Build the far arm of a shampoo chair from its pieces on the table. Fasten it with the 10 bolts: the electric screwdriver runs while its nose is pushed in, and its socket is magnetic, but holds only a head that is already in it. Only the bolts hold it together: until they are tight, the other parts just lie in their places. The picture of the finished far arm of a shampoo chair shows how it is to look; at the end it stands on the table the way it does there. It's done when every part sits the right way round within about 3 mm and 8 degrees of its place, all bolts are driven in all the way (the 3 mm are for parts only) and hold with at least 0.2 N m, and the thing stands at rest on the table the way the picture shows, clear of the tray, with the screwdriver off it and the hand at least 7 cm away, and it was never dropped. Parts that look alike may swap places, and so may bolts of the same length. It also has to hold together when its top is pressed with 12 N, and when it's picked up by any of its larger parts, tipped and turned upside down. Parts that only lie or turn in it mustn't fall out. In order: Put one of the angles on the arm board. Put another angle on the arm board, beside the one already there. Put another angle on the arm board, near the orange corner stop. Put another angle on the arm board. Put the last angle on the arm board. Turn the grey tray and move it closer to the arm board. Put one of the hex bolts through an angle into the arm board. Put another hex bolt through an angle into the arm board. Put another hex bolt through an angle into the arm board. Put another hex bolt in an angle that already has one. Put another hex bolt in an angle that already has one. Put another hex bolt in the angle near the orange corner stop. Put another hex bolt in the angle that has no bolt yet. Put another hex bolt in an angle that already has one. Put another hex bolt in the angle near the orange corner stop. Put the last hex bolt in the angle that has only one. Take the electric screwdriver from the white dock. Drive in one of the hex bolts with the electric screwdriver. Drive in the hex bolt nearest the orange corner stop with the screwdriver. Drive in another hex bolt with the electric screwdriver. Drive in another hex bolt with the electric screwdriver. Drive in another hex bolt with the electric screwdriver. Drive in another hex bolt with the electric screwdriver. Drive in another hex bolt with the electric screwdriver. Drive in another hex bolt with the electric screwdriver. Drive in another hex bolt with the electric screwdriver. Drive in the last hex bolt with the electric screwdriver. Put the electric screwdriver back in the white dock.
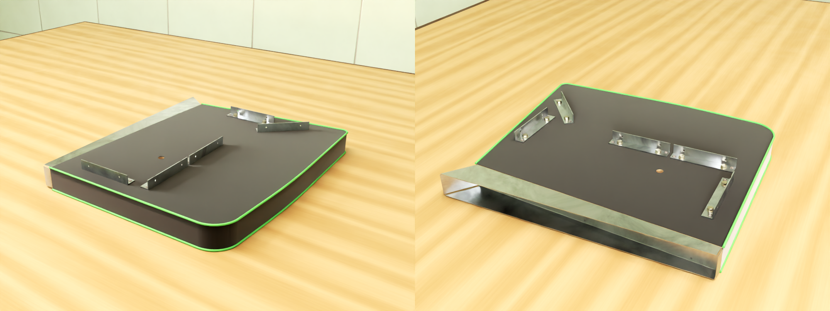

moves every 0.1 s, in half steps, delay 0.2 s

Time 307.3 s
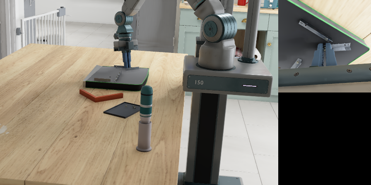C517 R493636793513598483580500560005e534512772

R500506500
hold
hold
hold
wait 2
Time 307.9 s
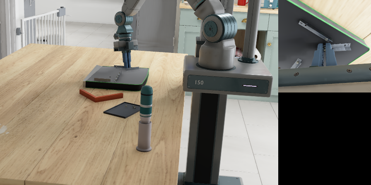C517 R492636793513598483580500560005e533512772

hold
hold
hold
hold
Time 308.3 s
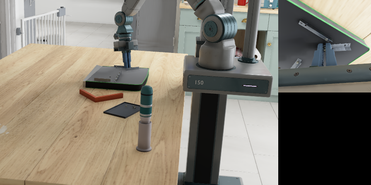C517 R492636793513598483580500560005e533512772

hold
hold
R500500500502500500500
R498498500
